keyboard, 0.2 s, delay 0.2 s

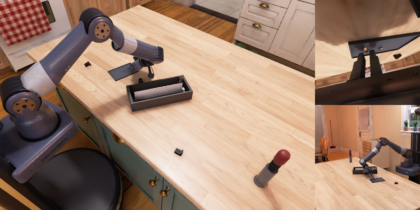R -144 721 950, -63 65 43, -57 -1 -82, 12. Base. Camera 748, 0 74 68, 100 0 0

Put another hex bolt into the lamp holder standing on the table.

> f3
